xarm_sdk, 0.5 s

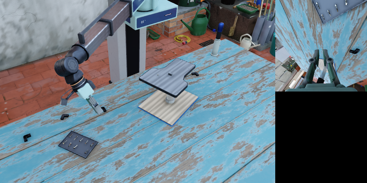R 632 -640 142, 41 29 -87, -90 -1 -43, 12. Base. Camera 1346 -913 878, -63 43 -65, 56 83 0
arm.set_servo_cartesian([632.2, -639.9, 142.0, -153.7, 15.1, -81.9])
arm.set_gripper_position(109)
base.move(0.0, 0.0, 0.0)

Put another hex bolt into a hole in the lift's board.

arm.set_servo_cartesian([637.4, -733.8, 94.2, -167.6, 3.7, -68.4])
